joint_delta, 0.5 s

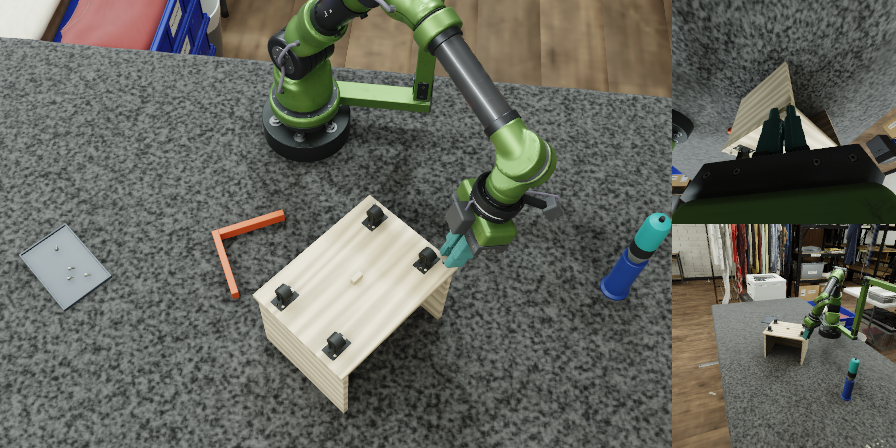R joints -54 30 -12 80 -38 92 86, 358 282 186, 11 -28 -95, 92 38 0, 10. Camera 894 192 1108, -52 -8 -85, -13 99 -1

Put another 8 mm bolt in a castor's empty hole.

R512493493455472571429500
